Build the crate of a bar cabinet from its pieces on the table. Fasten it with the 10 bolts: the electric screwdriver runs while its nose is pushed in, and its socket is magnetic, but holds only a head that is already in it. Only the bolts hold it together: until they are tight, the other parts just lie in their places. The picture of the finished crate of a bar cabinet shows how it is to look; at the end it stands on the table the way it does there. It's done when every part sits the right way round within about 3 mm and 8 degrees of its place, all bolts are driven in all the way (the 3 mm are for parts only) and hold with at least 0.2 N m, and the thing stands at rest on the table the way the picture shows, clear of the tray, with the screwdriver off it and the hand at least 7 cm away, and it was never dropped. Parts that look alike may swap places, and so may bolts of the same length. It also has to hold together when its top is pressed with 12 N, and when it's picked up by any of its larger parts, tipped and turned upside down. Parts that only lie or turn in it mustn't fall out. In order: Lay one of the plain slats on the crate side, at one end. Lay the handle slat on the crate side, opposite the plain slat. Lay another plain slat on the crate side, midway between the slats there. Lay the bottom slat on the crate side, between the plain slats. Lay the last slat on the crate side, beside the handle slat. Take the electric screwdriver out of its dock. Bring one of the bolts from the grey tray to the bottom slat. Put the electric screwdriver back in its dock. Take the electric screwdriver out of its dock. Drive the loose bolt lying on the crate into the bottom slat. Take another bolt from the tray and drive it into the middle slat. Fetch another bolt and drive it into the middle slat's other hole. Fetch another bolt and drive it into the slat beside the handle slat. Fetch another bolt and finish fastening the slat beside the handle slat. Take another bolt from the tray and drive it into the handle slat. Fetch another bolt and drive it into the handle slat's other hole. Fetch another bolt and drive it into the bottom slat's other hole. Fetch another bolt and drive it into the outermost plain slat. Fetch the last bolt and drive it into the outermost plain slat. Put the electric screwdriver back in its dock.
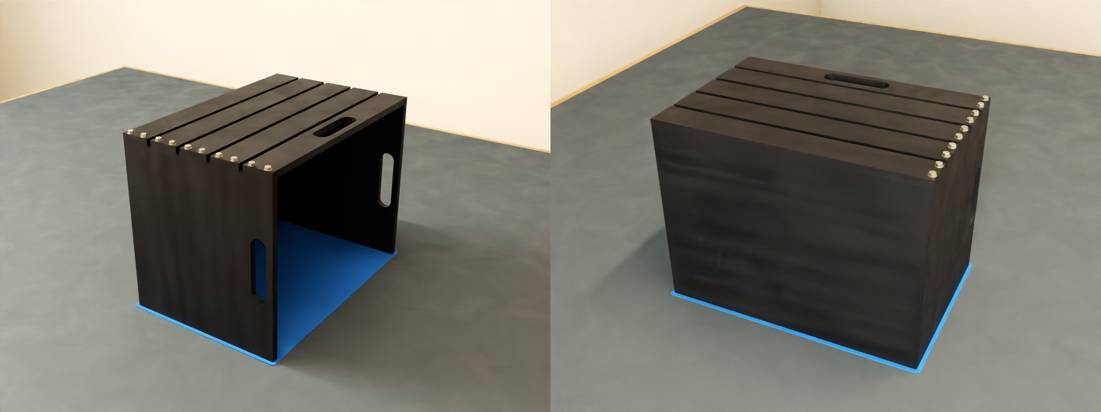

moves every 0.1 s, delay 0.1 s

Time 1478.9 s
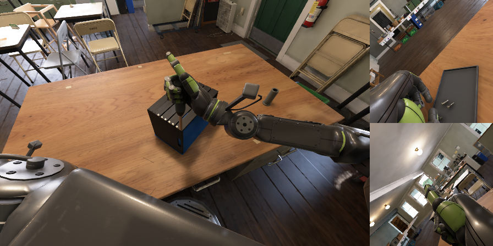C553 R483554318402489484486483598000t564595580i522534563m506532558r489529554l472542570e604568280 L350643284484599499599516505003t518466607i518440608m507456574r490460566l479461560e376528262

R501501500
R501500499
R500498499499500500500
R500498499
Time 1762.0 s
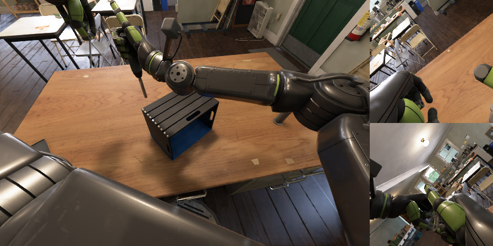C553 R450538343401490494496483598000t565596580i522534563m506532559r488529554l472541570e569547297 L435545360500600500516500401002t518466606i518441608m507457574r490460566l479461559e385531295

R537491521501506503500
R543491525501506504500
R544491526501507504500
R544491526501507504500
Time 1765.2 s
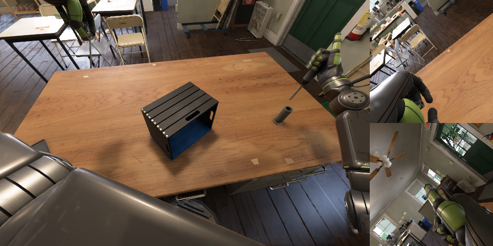C553 R612564378433488573574483565000t565596580i522534563m506532559r488529554l472541570e609595256 L435545360500600500516500401002t518466606i518441608m507457574r490460566l479461559e383532295

R514522496499502499500e492509500
R505518497
R501512498
R500505499
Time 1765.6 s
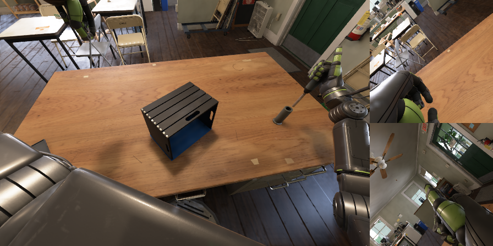C553 R618572377435489575576483563000t565596580i522534563m506532559r488529554l472541570e605599256 L435545360500600500516500401002t518466606i518441608m507457574r490460566l479461559e383531295

hold
hold
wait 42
R500499499
R500500500499500500500
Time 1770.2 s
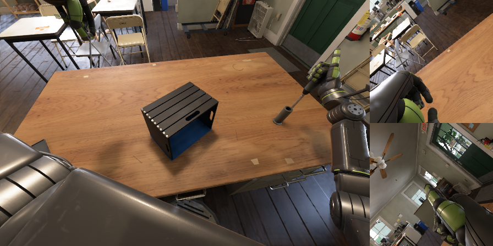C553 R618574377435489575576483563000t565596580i522534563m506532559r488529554l472541570e604600256 L435545360500600500516500401002t518466606i518441608m507457574r490460566l479461559e383532295

R499501500499500501500
R499502500
R499503500
R500503499
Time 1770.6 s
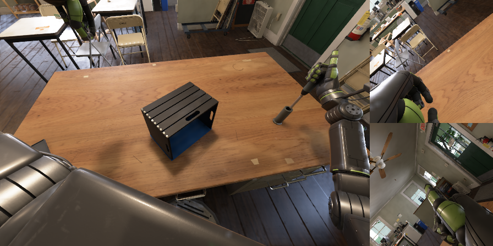C553 R618575377435488575576484563000t565596580i522534563m506532559r488529554l472541570e604600257 L435545360500600500516500401002t518466606i518441608m507457574r490460566l479461559e383532295

R501504498500500500500
R500504498
R500503499
R500503499
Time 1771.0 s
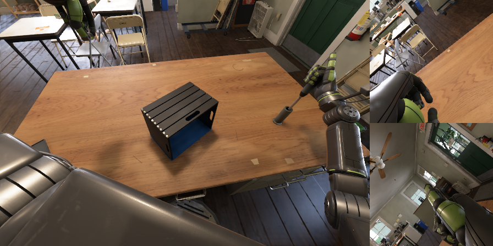C553 R618577377435488575576484563000t565596580i522534563m506532559r488529554l472541570e602602257 L435545360500600500516500401002t518466606i518441608m507457574r490460566l479461559e383532295

R500503498
R500504498
R500503499
R500504499
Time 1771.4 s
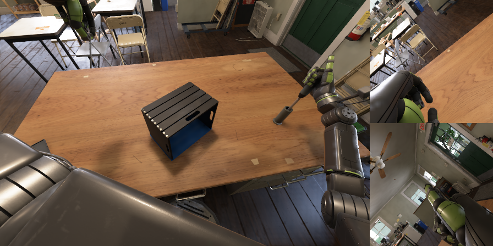C553 R618579377435488575576484563000t565596580i522534563m506532559r488529554l472541570e601603257 L435545360500600500516500401002t518466606i518441608m507457574r490460566l479461559e383532295

R500503499
R500503499
hold
hold
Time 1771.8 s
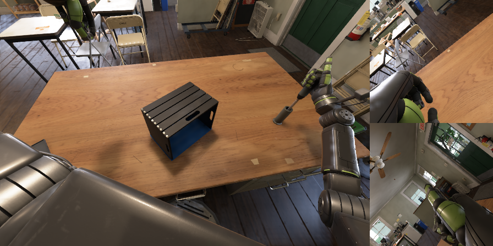C553 R618581377435488575576484563000t565596580i522534563m506532559r488529554l472541570e600603258 L435545360500600500516500401002t518466606i518441608m507457574r490460566l479461559e383532295

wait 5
R501503498
R501508498
R500515499
R500519499
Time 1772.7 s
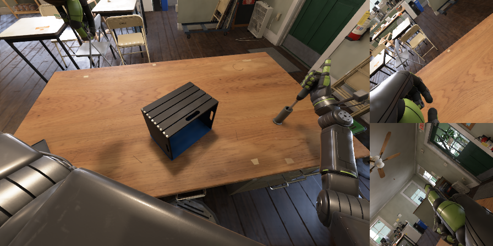C553 R618583377435488575576484563000t565596580i522534563m506532559r488529554l472541570e599604258 L435545360500600500516500401002t518466606i518441608m507457574r490460566l479461559e383532295

R500523500
R500522500
R500519499
R501517499
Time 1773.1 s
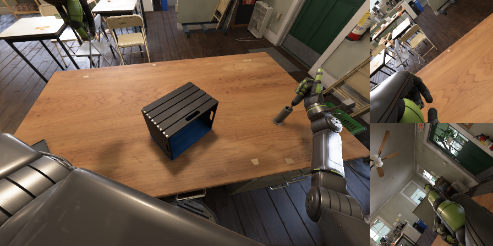C553 R618593377435488575576484563000t565596580i522534563m506532559r488529554l472541570e594606260 L435545360500600500516500401002t518466606i518441608m507457574r490460566l479461559e384532295

R501512499
R500507498
R500504498
R500503498
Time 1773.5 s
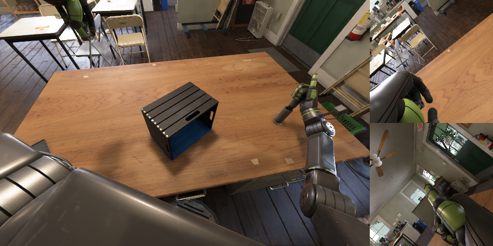C553 R618599377435488575576484563000t565596580i522534563m506532559r488529554l472541570e592607262 L435545360500600500516500401002t518466606i518441608m507457574r490460566l479461559e384532295

hold
hold
hold
hold
hold
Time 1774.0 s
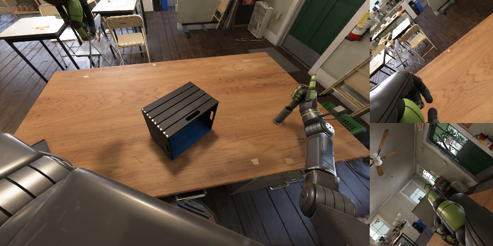C553 R618599377435489575576484563000t565596580i522534563m506532559r488529554l472541570e592606262 L435545360500600500516500401002t518466606i518441608m507457574r490460566l479461559e384531295

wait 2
R501499499
R501497499
hold
R500497498501500501500i500502497m500502496r500502498
R500498498i500505512m500504514r500504515l500503504
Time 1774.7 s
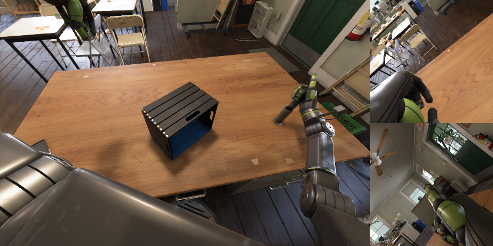C553 R618599377435489575576484563000t565596580i522534563m506532559r488529554l472541570e592606262 L435545360500600500516500401002t518466606i518441608m507457574r490460566l479461559e384531295

Ri500522532m499520538r500519537l498515515
Ri501541538m499545547r498546548l497521518
Ri501540526m495549535r498546535l497524514
Ri501523510m498529514r498530514l498513505
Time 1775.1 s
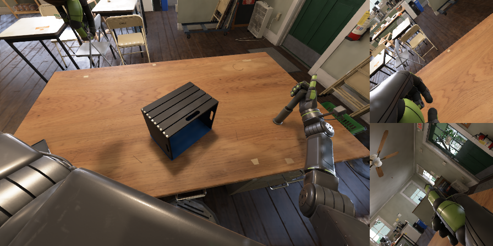C553 R618599377435487575576484563000t564596580i522553594m505550596r489546591l470554585e592607262 L435545360500600500516500401002t518466606i518441608m507457574r490460566l479461559e384531295

Ri501511502m502513504r499511502l499506502
Rm502505501r500504500
hold
hold
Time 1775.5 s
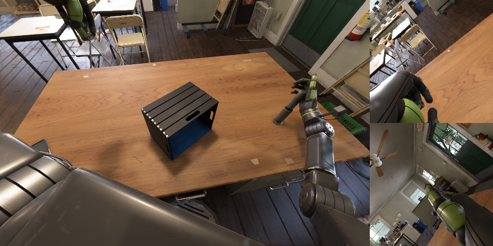C553 R618599377435488575576484563000t564596580i523579605m505583611r487577605l468568591e592607262 L435545360500600500516500401002t518466606i518441608m507457574r490460566l479461559e384531295

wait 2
R501499498
R504498497
R507498496
R513499494
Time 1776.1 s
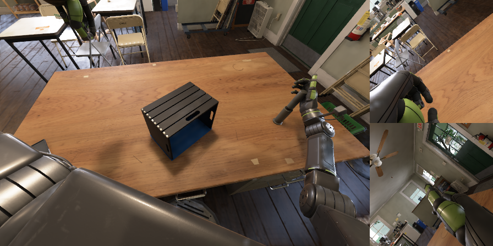C553 R619599377435488575576484563000t564596580i523580605m505584611r487579605l468568591e592606262 L435545360500600500516500401002t518466606i518441608m507457574r490460566l479461559e384531295

R517498492
R518492491
R516485492e514494494
R512475493
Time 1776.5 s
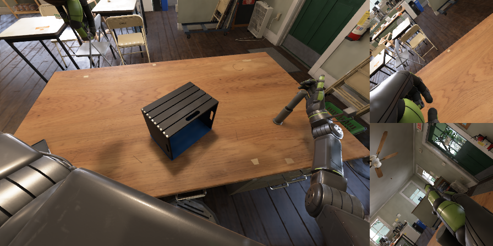C553 R625598375435488575576484563000t564596580i523580605m505584611r487579605l468568591e595604261 L435545360500600500516500401002t518466606i518441608m507457574r490460566l479461559e384531295

R510467494
R508461495
R508459497
R508460497
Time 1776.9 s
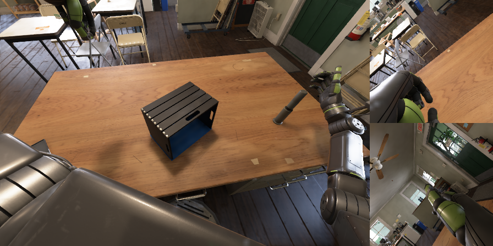C553 R629585373435488575576484563000t564596580i523580605m505584611r487579605l468568591e602602258 L435545360500600500516500401002t518466606i518441608m507457574r490460566l479461559e384531295

R508463496
R506472496
R504481497
R502490498
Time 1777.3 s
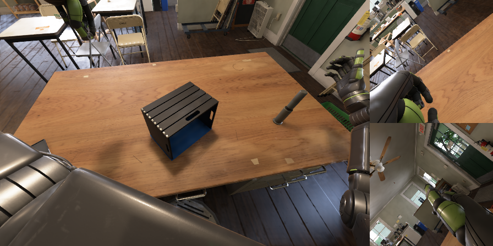C553 R632570372435488575576484563000t564596580i523580605m505584611r487579605l468568591e608596256 L435545360500600500516500401002t518466606i518441608m507457574r490460566l479461559e384531295

R501496499
hold
hold
hold
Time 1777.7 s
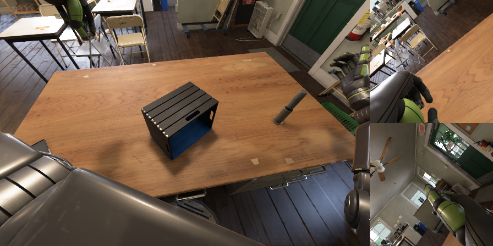C553 R633568372435488575576484563000t564596580i523580605m505584611r487579605l468568591e609595256 L435545360500600500516500401002t518466606i518441608m507457574r490460566l479461559e384531295

hold
hold
hold
hold
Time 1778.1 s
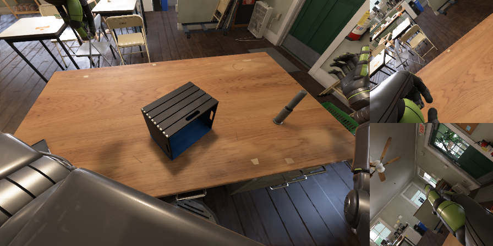C553 R633568372435488575576484563000t564596580i523580605m505584611r487579605l468568591e609595256 L435545360500600500516500401002t518466606i518441608m507457574r490460566l479461559e384531295

hold
hold
hold
hold
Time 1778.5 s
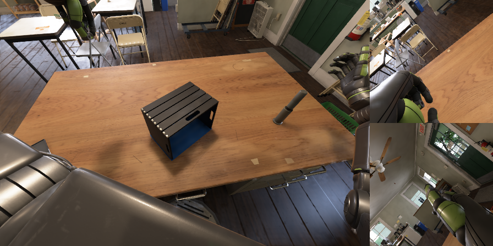C553 R633568372435488575576484563000t564596580i523580605m505584611r487579605l468568591e609595256 L435545360500600500516500401002t518466606i518441608m507457574r490460566l479461559e384531295

done
